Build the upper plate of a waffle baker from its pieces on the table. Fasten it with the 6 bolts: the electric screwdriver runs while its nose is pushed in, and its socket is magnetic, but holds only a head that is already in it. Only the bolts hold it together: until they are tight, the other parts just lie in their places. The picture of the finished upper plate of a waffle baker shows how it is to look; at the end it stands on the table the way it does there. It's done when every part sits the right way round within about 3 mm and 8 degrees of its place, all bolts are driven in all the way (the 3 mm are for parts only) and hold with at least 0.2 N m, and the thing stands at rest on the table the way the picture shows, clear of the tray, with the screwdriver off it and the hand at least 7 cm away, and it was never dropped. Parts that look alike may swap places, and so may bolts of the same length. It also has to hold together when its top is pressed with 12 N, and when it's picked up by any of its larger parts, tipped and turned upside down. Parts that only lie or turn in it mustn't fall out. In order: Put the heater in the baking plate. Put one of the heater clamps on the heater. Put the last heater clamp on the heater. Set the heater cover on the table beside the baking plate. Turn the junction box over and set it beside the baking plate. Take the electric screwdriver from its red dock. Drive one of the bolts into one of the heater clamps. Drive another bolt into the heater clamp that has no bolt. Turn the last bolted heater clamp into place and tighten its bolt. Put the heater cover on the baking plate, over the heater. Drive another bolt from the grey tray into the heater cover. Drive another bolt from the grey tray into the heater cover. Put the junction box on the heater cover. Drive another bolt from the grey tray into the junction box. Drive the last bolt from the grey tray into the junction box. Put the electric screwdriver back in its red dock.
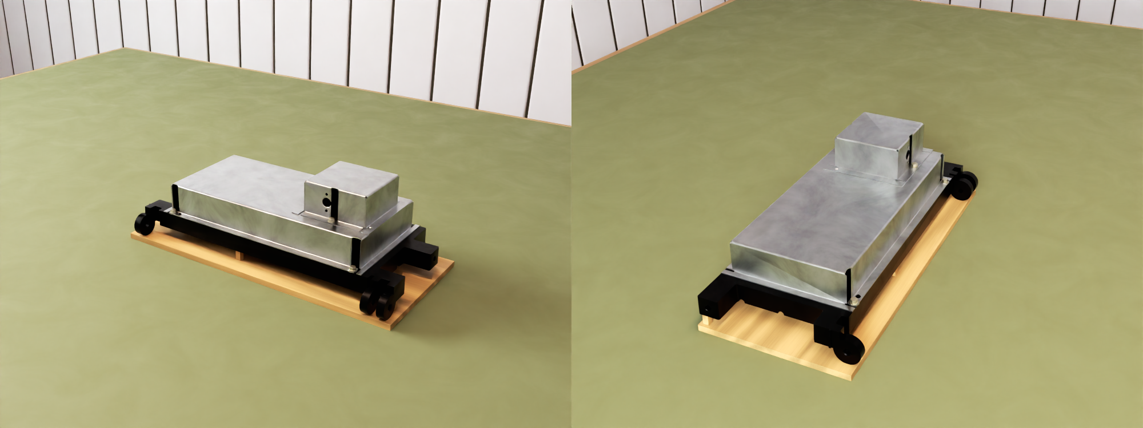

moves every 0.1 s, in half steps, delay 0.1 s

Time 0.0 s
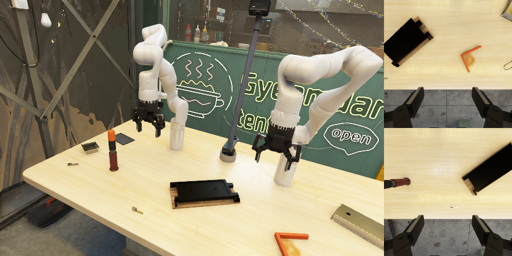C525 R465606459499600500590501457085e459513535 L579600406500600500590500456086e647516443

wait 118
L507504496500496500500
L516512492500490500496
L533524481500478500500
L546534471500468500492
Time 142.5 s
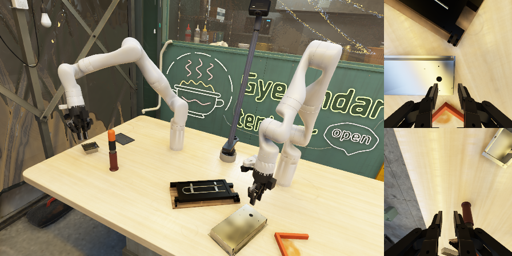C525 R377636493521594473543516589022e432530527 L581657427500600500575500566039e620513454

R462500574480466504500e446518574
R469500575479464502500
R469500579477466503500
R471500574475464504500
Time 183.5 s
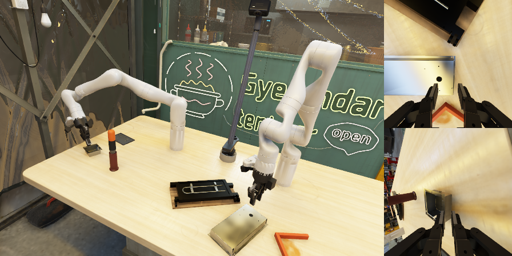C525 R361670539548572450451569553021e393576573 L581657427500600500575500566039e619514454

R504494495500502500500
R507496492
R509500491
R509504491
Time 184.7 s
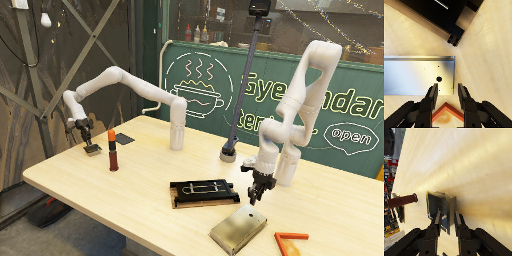C525 R364671536547572449452569554024e394573572 L581657427500600500575500566039e619514454

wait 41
R500500500500500500486
hold
hold
hold
hold
R502498499
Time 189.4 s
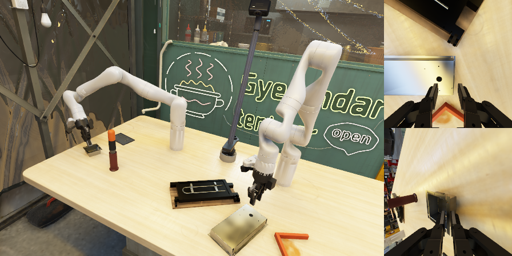C525 R364671536547572449452569554010e394573572 L581657427500600500575500566039e619514454

R502496499
R503494496
R504492495
R505488493
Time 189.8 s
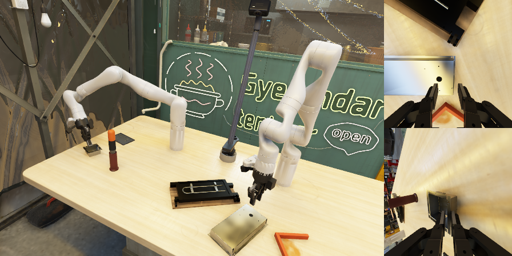C525 R364670536547572449452569554010e394572572 L581657427500600500575500566039e619514454

R505484493
R506482490
R508482489
R510480488500498500500
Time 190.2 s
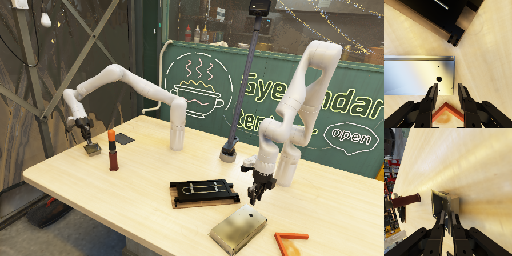C525 R365667534547572449452569554010e395569571 L581657427500600500575500566039e619514454

R511480490
R511482490
R512486489
R511488487
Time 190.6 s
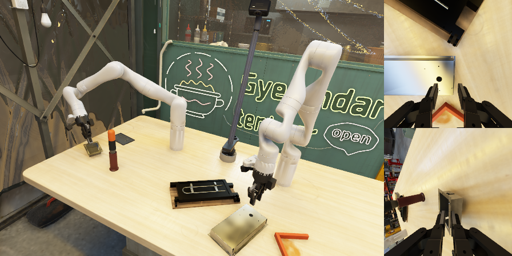C525 R367663532547572450451569553010e397564570 L581657427500600500575500566039e619514454

R509490491
R506494495
R504496495
hold
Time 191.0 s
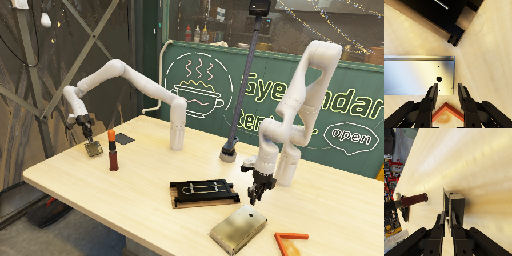C525 R369661530547572450451569553010e398562569 L581657427500600500575500566039e619514454

hold
hold
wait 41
R500498500500500500490
hold
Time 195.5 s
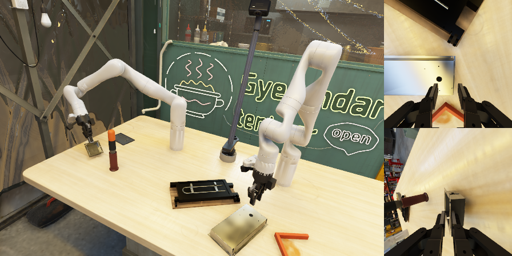C525 R370661530547572450451569553010e399561569 L581657427500600500575500566039e619514454

hold
hold
hold
hold
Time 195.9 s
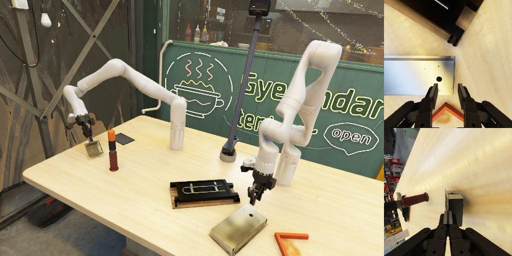C525 R370661530548572450451569553000e399561569 L581657427500600500575500566039e619514454

hold
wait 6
R502500499501500502500
R504498495502500504500
R510494488505500506500
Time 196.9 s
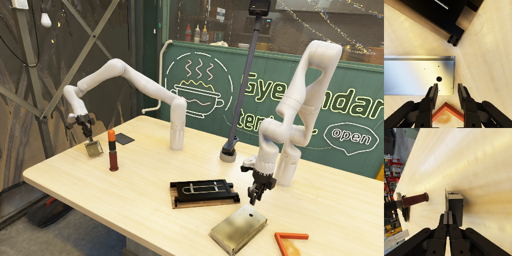C525 R370661530547573450451569554000e399561569 L581657427500600500575500566039e619514454

R516490483513500511500
R520484478518500518500
R522482477525500523500
R521476475531500529500
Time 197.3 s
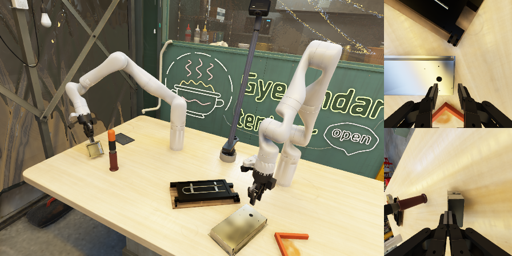C525 R373659526540581457445558560000e405551563 L581657427500600500575500566039e619514454

R522470473535500532500
R523464475535500532500
R524456476531498529500
R525446478526498525500
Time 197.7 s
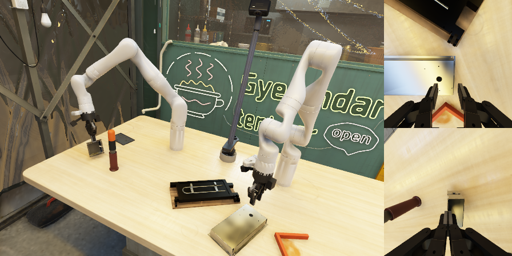C525 R378653521520595478436530570000e423531549 L581657427500600500575500566039e619513454

R526430482522496520500
R530418484515494515500
R533408485507492510500
R536400486505490504500
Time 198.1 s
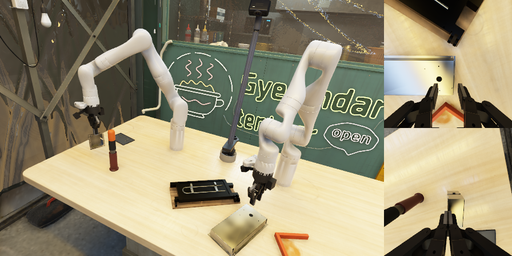C525 R384638517507599491430511571000e442519541 L581657427500600500575500566039e619513454

R537394485501488502500
R536392488501488502500
R537394489501490502500
R541398488501488502500
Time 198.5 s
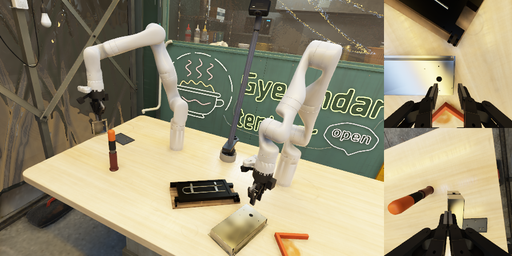C525 R392616514504600493425508565000e458512545 L581657427500600500575500566039e619514454

R543402487499488503500
R550412483499486503500
R561430479502482504500
R575450474502478504500
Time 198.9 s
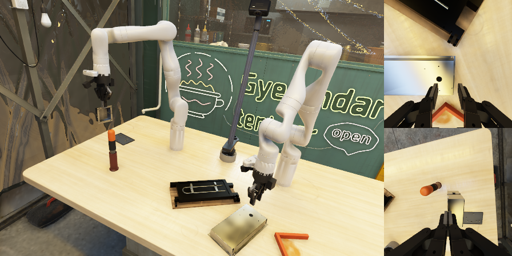C525 R402596511502600493419506558000e470507551 L581657427500600500575500566039e619514454

R589472471501474506500
R600488470502472508500
R607496467502470508500
R608498468502470508500
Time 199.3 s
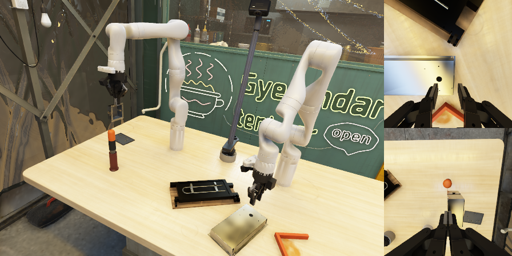C525 R422591506498600494409501541000e483505558 L581657427500600500575500566039e619514454

R608498468502470508500
R609498467502470508500
R609498467505470509500
R607504467504472507500
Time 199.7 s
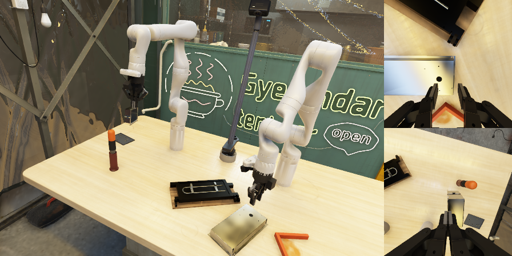C525 R445591499493600495402494521000e494504567 L581657427500600500575500566039e619514454

R599514469504474507500
R587532472503476505500
R573554480503480505500
R561574484502484504500
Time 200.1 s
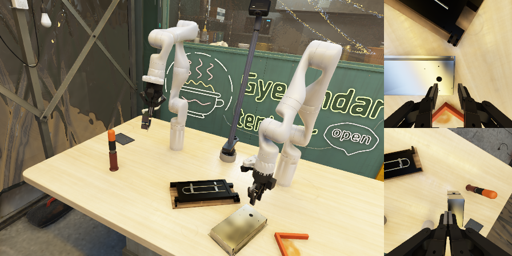C525 R464596493488599496401488502000e496505571 L581657427500600500575500566039e619514454

R547592487502486504500
R539602488501488502500
R537604489501490502500
R539602488501490502500
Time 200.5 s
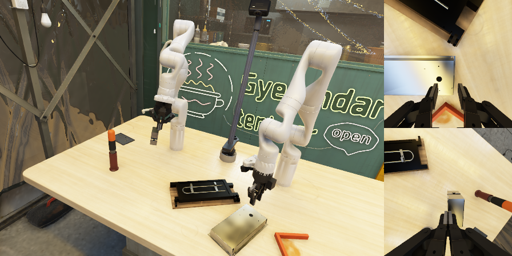C525 R474616490486599497401486492000e492504566 L581657427500600500575500566039e619513454

R538602487501488502500
R538600487499488503500
R535592489499490503500
R528578490499492503500
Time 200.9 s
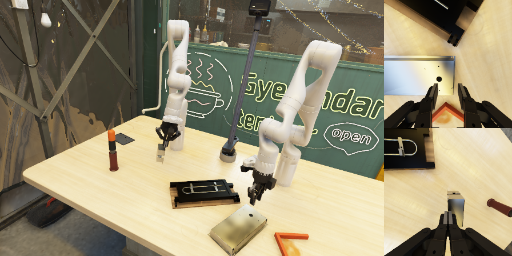C525 R483637488485599497403484484000e486505551 L581657427500600500575500566039e619513454

R520558494501496502500
R513538495500498500500
R505518497500498500500
hold
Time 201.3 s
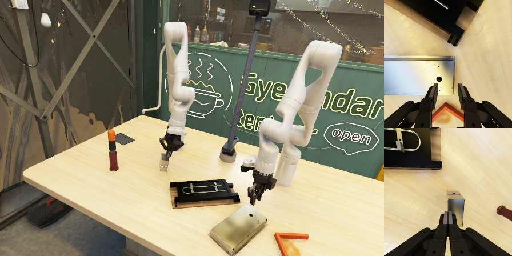C525 R487649487484599497403484481000e484508537 L581657427500600500575500566039e619513454

hold
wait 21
R500500500
R500504500
R500508500
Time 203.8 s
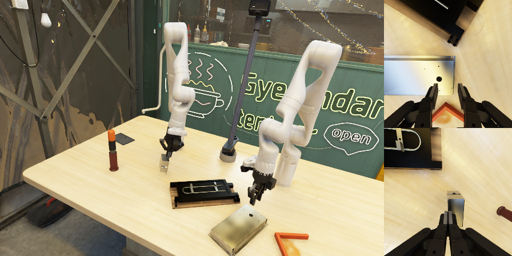C525 R487649486484599497403483480000e483508536 L581657427500600500575500566039e619514454

R498514501
R497518499
R497524499
R499524498
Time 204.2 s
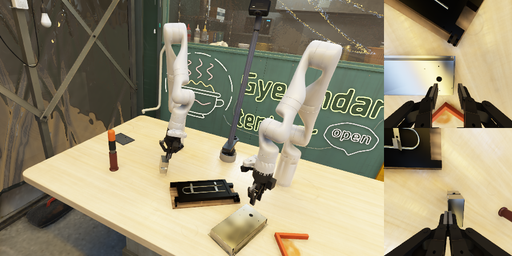C525 R486651486484599498403484480000e483509533 L581657427500600500575500566039e619514454

R501522502
R501516502
R501512502
R500508500
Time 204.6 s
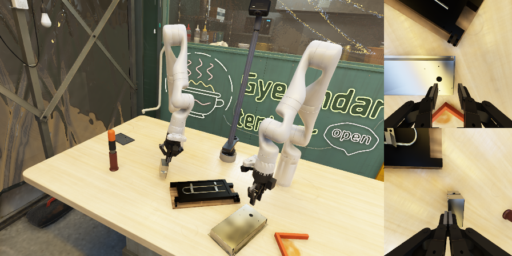C525 R486656486484599498403483480000e483510528 L581657427500600500575500566039e619513454

hold
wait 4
R500500500
R500504500
R500506500
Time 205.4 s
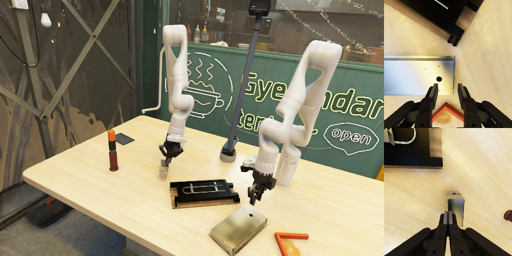C525 R486657486484599497403483480000e483511527 L581657427500600500575500566039e619514454

R500508500
R499506498
R498506501
R500500500
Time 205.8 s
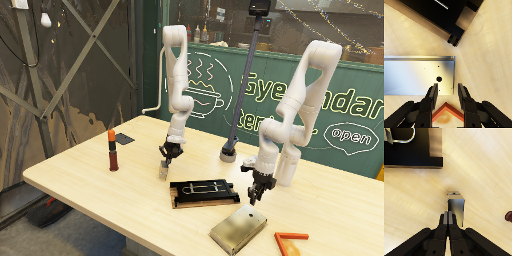C525 R486659486484599497403483480000e484511525 L581657427500600500575500566039e619514454

hold
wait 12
R503502501498500505500
R505502502498502510500
R513506502497500515500
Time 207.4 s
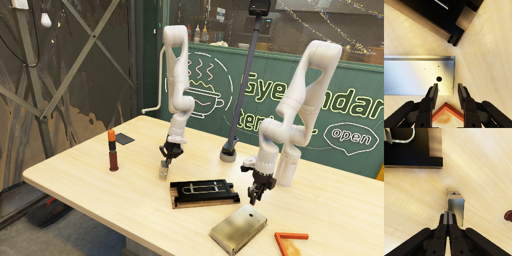C525 R486659486483598497403482481000e484511525 L581657427500600500575500566039e619514454

R515508503495500521500e571506481
R518510504495500525500
R520512503494500528500e601518474
R520512503495498530500
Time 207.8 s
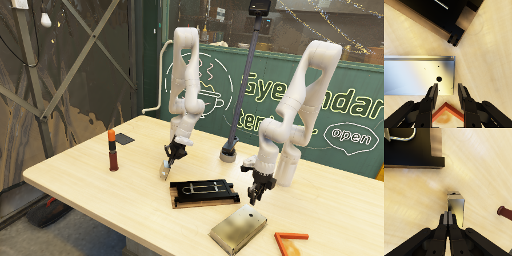C525 R490660487467594494407467483000e497512522 L581657427500600500575500566039e619514454

R521514505496498531500
R523516506494498532500e614544467
R525518505494500535500
R521516505494500535500
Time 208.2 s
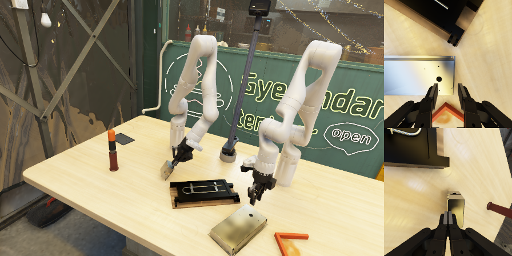C525 R495662488448585490417447484000e518518517 L581657427500600500575500566039e619514454

R515514503493498531514
R510508502496498522503
R503502501498500514513
R496496500499500507500
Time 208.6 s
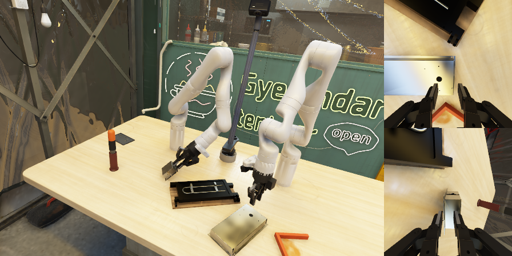C525 R497664488432573487429431486018e538529513 L581657427500600500575500566039e619514454

R491494500499500503520
R490492498
R490492498500500500508
R490494498
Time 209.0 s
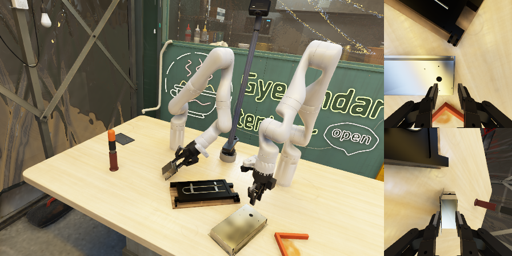C525 R496663488431571487430430487034e539530513 L581657427500600500575500566039e619514454

R493500499500500500508
R496504500
R497508499500500500509
R499512498
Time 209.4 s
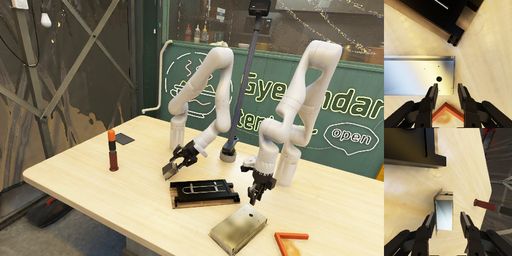C525 R495663488431571487430430487053e538529513 L581657427500600500575500566039e619513454

R500514500500500500506
R502514499
R500514500500500500507
R497516499
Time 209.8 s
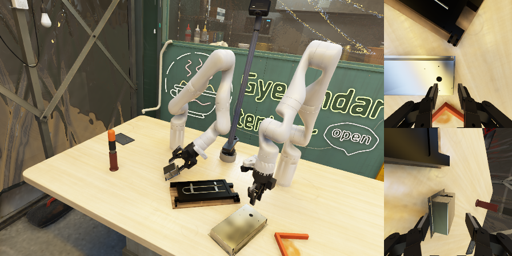C525 R495666488431571487430430487071e540531511 L581657427500600500575500566039e619513454

R497518499500500500506
R498518501
R498516501500500500504
R500514500
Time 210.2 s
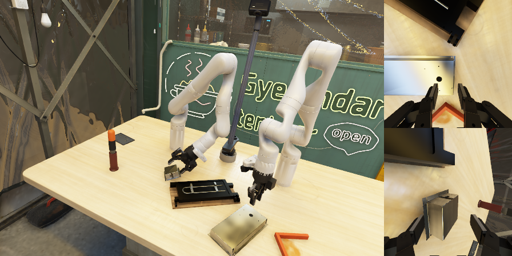C525 R494670488431571487430430487084e542535509 L581657427500600500575500566039e619513454

R504510500
R510506502
R513504502
R513502502
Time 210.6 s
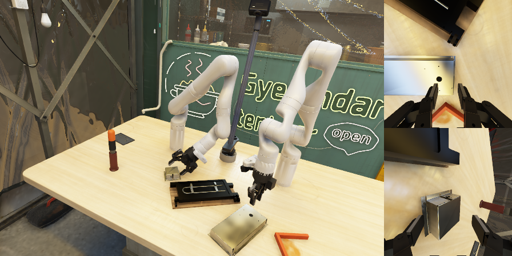C525 R495672488431571487430430487085e544537508 L581657427500600500575500566039e619514454

R513500502
R510500502
R506500499
hold
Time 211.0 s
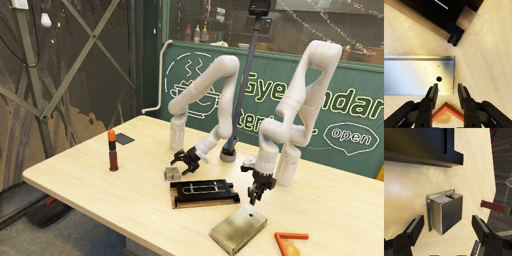C525 R497672488431571487430430487085e545537508 L581657427500600500575500566039e619514454

hold
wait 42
R500498500
R503490501
R505482502
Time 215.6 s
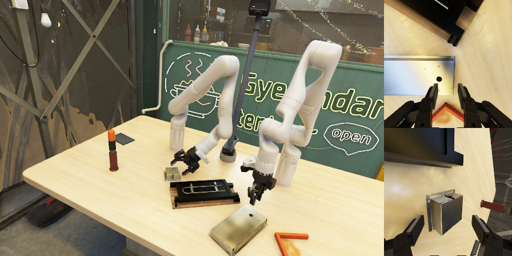C525 R498672488431571487430430487085e545537508 L581657427500600500575500566039e619514454

R511468503
R511458503502498499500
R501450502506496503500
R481450503513496507500
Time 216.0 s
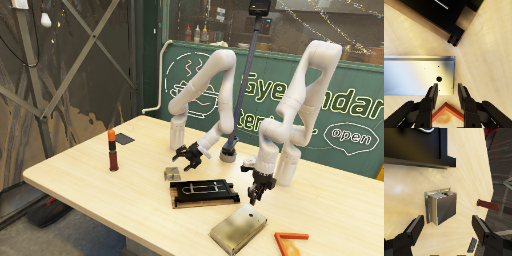C525 R499666489431572486430430486085e541531512 L581657427500600500575500566039e619514454

R462456502521494509500
R443466503530494514494
R427476502538492516500e452506455
R417482501542490516500
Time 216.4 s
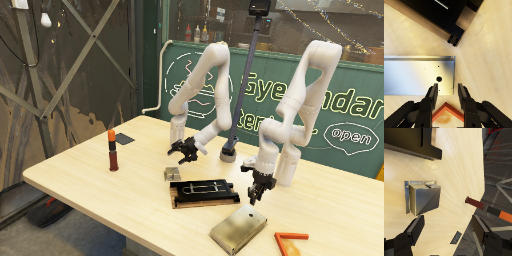C525 R491656490426567495437429470078e533527512 L581657427500600500575500566039e619513454

R414484500544490515500
R412484501544490515494
R411482499546490514500e450522447
R412482496545492513500
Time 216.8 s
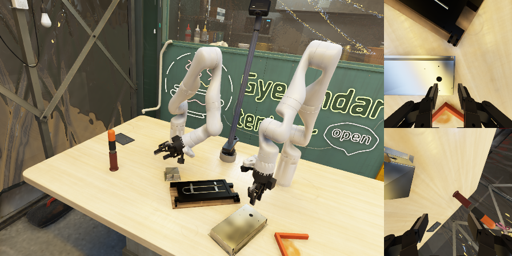C525 R475653490420559508446435446073e523529502 L581657427500600500575500566039e619513454

R415480493544494511500
R414482495546494510493
R412482496547496507500e437528454
R413482498547498507500
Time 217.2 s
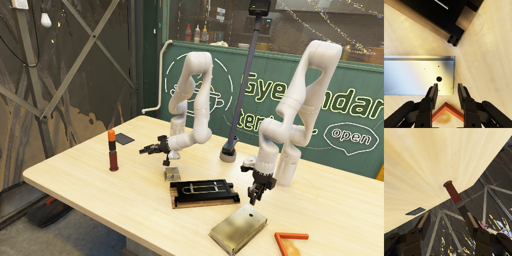C525 R454648489415546524455457422066e512534492 L581657427500600500575500566039e619513454

R416482495546498505500
R418484495545498504500
R424484497542500503500
R434484499537500501500
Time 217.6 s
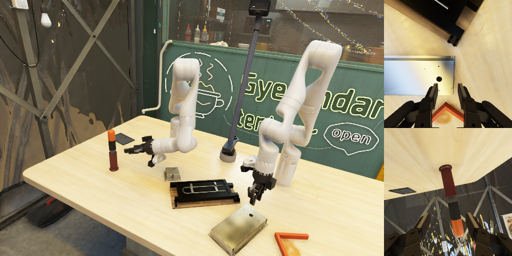C525 R436644488413534537456484412066e500541483 L581657427500600500575500566039e619513454

R452488498528500501500
R466492500519500501500
R484498499
hold
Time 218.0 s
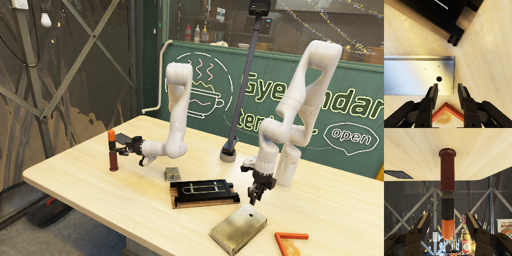C525 R427642488413526543456500410066e493546479 L581657427500600500575500566039e619513454

hold
hold
hold
hold
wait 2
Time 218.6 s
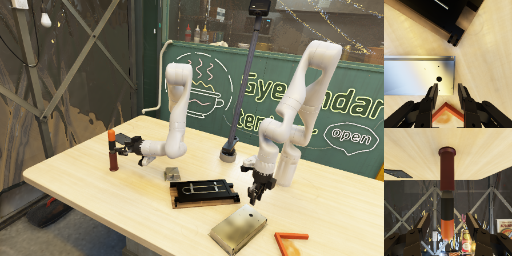C525 R427642488413526542456500410066e493546479 L581657427500600500575500566039e619514454

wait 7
R496500502
R491502505
R481506510
R473512517
R466514520
